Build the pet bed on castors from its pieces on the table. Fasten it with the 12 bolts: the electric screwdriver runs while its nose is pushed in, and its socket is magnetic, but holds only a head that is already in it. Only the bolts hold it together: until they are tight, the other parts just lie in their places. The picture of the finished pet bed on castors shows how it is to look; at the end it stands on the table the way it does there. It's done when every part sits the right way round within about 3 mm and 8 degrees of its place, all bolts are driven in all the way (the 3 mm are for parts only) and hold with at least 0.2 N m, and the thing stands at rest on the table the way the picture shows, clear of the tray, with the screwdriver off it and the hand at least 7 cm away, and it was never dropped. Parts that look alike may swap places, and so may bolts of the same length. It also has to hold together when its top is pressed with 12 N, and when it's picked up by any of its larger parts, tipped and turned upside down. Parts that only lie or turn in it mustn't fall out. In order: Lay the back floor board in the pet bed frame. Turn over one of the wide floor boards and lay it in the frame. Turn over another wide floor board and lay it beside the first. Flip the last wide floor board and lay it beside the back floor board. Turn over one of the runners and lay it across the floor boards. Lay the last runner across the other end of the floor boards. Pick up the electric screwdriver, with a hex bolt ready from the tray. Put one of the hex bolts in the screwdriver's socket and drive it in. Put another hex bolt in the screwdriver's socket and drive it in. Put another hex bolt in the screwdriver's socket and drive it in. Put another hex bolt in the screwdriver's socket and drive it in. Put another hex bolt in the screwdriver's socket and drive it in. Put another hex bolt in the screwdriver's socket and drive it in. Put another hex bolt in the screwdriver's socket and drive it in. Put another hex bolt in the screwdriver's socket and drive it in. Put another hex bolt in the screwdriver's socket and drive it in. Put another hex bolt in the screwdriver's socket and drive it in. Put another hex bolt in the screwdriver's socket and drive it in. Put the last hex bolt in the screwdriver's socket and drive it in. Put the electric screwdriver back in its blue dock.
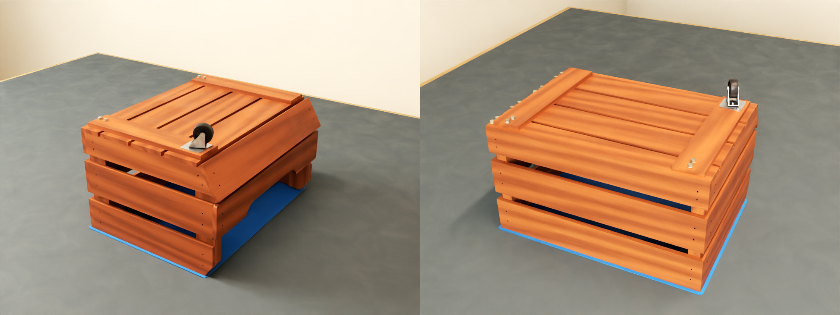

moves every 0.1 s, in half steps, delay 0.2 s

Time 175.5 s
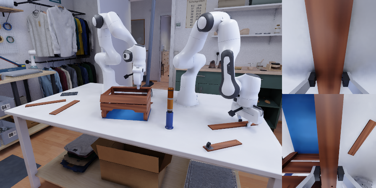C517 R494575538498600500517501599031e431456610 L649615473500600500482500598048e607470517

R488506503502498504500
R490510503
R490508503500498502500
R490506501
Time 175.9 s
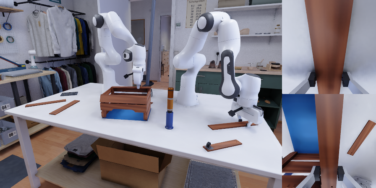C517 R494575539497600500516500599032e431456610 L649615473500600500482500598048e607470517

R492506500500502500500
R492506498502504500500
R490506499
R490506499500506502500
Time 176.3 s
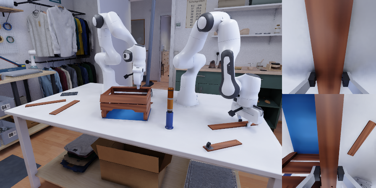C517 R494576539497600500516500599032e431456609 L649615473500600500482500598048e607470517

hold
hold
R490506503502500500500
R488506503502498500500
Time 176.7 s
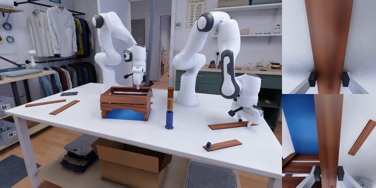C517 R494576538497600500517501598032e431456609 L649615473500600500482500598048e607470517

R490508505
R490508505500498502500
hold
R490508503502500502500
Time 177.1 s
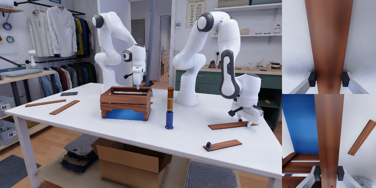C517 R494576538497600500516501599031e431456609 L649615473500600500482500598048e607470517

hold
hold
hold
hold
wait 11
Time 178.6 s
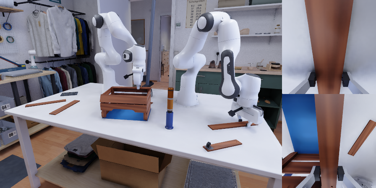C517 R494576538497600500516500599031e431456609 L649615473500600500482500598048e607470517

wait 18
R490506503
R492504500
R496500500
R498496500
R502492500
R502484500
R500482500
R494490500
R488498501
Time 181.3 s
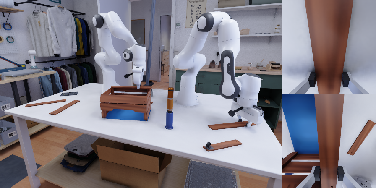C517 R494574538496600500516500599031e432455611 L649615473500600500482500598048e607470517

hold
hold
hold
hold
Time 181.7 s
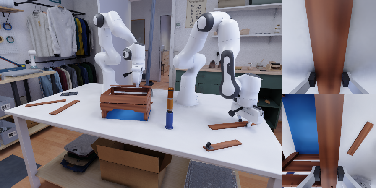C517 R493573538496600501516500599031e432455613 L649615473500600500482500598048e607470517

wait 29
R500504500
R500508500
R500510502
R500508502
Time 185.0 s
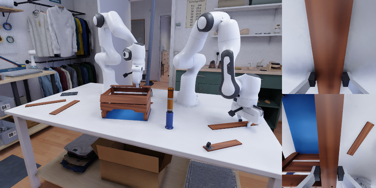C517 R493574538496600501516500599031e432455612 L649615473500600500482500598048e607470517

R500506500
R500506500500498500500e491504489
R500506502
R500506502500498500500
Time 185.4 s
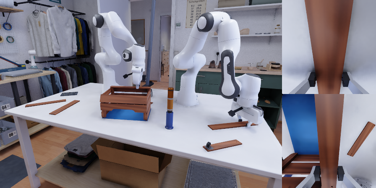C517 R493575539496600500516500599031e431455610 L649615473500600500482500598048e607470517

R500504500500500500500
hold
R500504498500502500500
R500506498500504500500
R500506498500504500500
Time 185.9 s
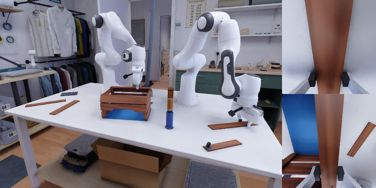C517 R493576539496600500516500599032e430456609 L649615473500600500482500598048e607470517

R500504500500502500500
hold
R498502500500500500500
R498502502500498500500
hold
R500504502500498500500
hold
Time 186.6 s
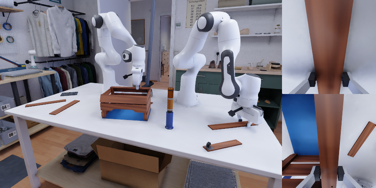C517 R493576539496600501517500599031e430456609 L649615473500600500482500598048e607470517

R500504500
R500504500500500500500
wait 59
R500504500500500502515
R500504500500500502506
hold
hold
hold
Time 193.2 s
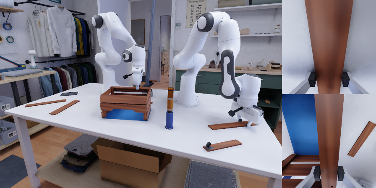C517 R493577539496600501517500599046e430456608 L649615473500600500482500598048e607470517

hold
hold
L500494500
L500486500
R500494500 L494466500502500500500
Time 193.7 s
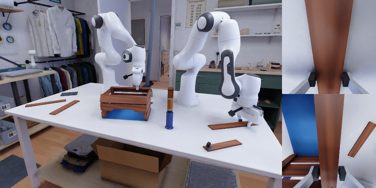C517 R493577539496600501517500599037e430456608 L649615473500600500482500598048e607470517

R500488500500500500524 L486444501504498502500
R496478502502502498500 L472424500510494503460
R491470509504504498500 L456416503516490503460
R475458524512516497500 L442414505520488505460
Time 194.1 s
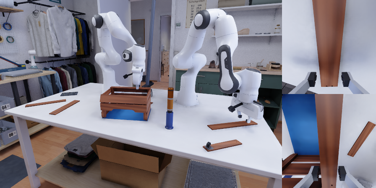C517 R492574539496600501517499598052e431455611 L646604473499600503480496598049e601463525

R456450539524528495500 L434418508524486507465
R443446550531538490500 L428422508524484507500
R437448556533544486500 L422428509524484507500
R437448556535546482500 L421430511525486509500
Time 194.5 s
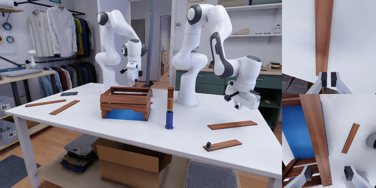C517 R484565546502599516535484592061e440452631 L633587475494598519470481593000e597455542

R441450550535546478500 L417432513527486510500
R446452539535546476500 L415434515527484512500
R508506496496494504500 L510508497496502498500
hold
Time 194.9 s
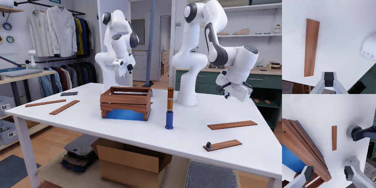C517 R472554556526590534558457569061e443453645 L615573478485593534461462584000e596452552

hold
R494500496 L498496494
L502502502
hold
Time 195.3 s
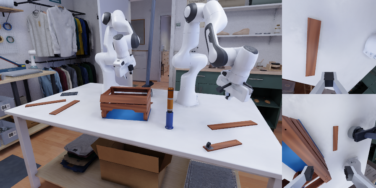C517 R475557554517594530552466578061e442453642 L621577476489595529464469588000e596453550

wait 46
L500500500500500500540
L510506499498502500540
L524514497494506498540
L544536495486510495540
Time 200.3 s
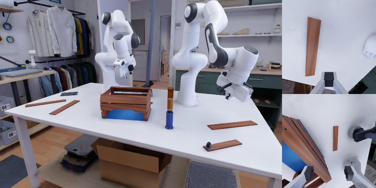C517 R475557554517594530552466578061e442453642 L622578476489595528464470588002e596453549

L560560494480512493540
L570578496478514493531
L570582494476514493500
L568582494478514493500
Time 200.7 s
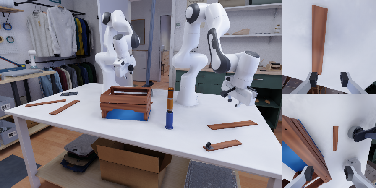C517 R475557554517594530552466578061e442453642 L634589475494598517472482594059e597455540

L562580496480512493500
L546564497484508495500
L528544498490504497500
L512522497494502498500
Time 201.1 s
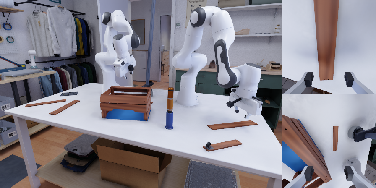C517 R475557554517594529552466578061e442453642 L646605474498600503480497598061e601463525

hold
hold
hold
hold
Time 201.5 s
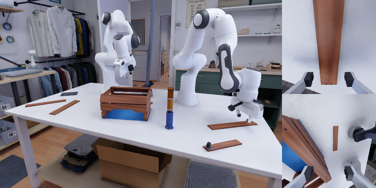C517 R475557554517594530552466578061e442453642 L647607474499600500481499598061e603465523

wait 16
L502502500
L504510500
L504520502
L504526502500500498500
L506526500
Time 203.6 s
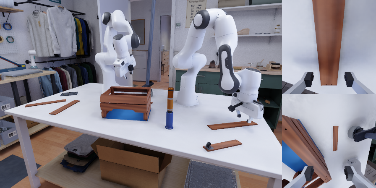C517 R475557554517594530552466578061e442453642 L648610474499600501481499598061e604466521

L504520498
L502514498
L500510500
L500510502
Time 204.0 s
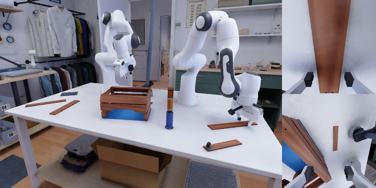C517 R475557554517594530552466578061e442453642 L649614473500600500481500598061e606469517

hold
hold
hold
L500500500500500500460
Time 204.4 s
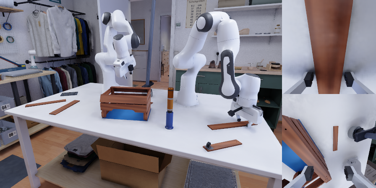C517 R475557554517594530552466578061e442453642 L649615474500600500481500598061e606470517

L500500500500500500460
L500500500500500500460
L500500500500500500460
L500500500500500500490
L500500500500500500490
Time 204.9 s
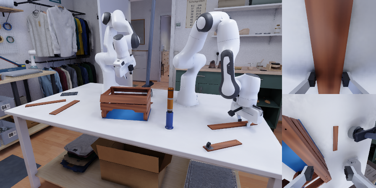C517 R475557554517594530552466578061e442453642 L649615474500600500481500598048e606470517

L500500500500500500490
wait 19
L500498500
L500494500
L500488500
L500484500
L500482498
L500482500
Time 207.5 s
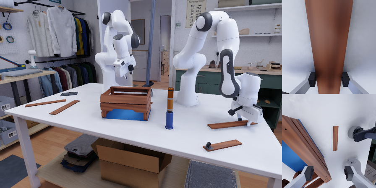C517 R475557554517594530552466578061e442453642 L649613474500600500481500598048e605469518

L500484500
hold
hold
hold
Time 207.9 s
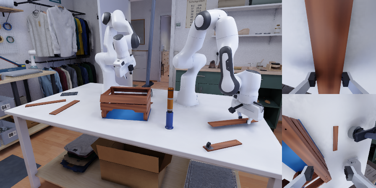C517 R475557554517594530552466578061e442453642 L649610473500600500481500598048e604467520

hold
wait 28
R500496500500502498500 L498496502
R496486500504504496500 L492486502502500502500
R490474503508510494500 L484470503506496502500
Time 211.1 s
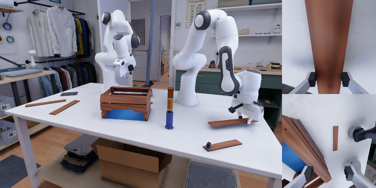C517 R475557554518594530552466578061e442453642 L649610474500600500481500598048e604467520

R478464503515524487500 L464448504514492503500
R470458502523536481500 L446432509520488505500
R466458498527542474500 L433426512522486507500
R468460494526544470500 L429426514524486507500
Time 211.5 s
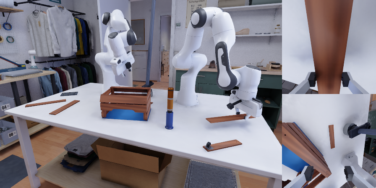C517 R471550554531588535560453565061e442453644 L642600475498600509475490596048e598460529

R473462488524546468500 L425426515527486508500
R479466481520546467500 L423424515527484510500
R486468473518546465500 L421426515525484511500
R490472465514546463500 L419426513525484513500
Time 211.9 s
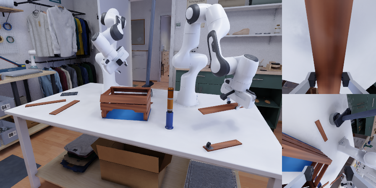C517 R465542552561572533564431534061e439452642 L626585478490596526465472590048e596454545

R495474454512546461500 L419428513525484513500
R499474446508546461500 L419428513525486515500
R498478438504546462500 L419430511523486515500
R496480432500546460500 L419432511523484515500
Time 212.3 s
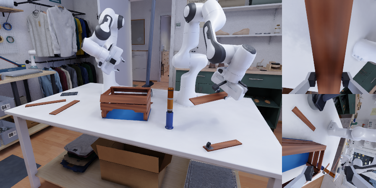C517 R464536543586549513548413507061e435451639 L609570481479589540458455579048e596452554

R485484425498546460500 L417432513523484515500
R477488421494546462500 L413434513523484517500
R467494420492546464500 L413436511523484519500
R465500426490542469500 L413438511521484519500
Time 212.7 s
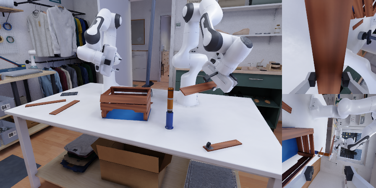C517 R462533527596522483522403496061e430451632 L591555484466580550455439565048e596451559

R477504443493530478500 L411438511521484519500
R492506466495518488500 L407440512521484519500
R501504484 L407444512519484519500
R502502496498502498500 L405446512519484521500
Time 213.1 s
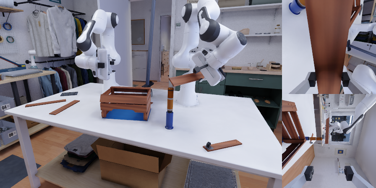C517 R457533515592505461504400498061e425451624 L573543487451566557456425549048e595451561

R502500500 L402450510519484521500
L400454510517484521500
L400460510517482523500
L398464510515482523500
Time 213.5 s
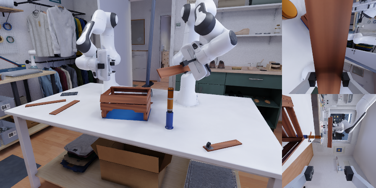C517 R457533515592503460503400499061e424452623 L552532489437551558462414534048e595451563

L398470510515482523500
L397474512513484521500
L396480510513484521500
L392484510513484521500
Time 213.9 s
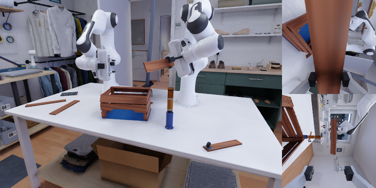C517 R457533515592504460503400499061e424452623 L531526491424534555473406520048e594451564

L392492510511482519500
L395498512509484519500
L397504514509486517500
L397510516509486515500
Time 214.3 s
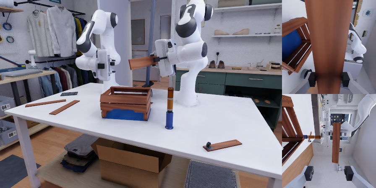C517 R457533515592504460504400499061e424452623 L508523494415518549485402509048e591451562

L397514516507488514500
L397518518505488514500
L399522520505490512500
L401526524504492508500
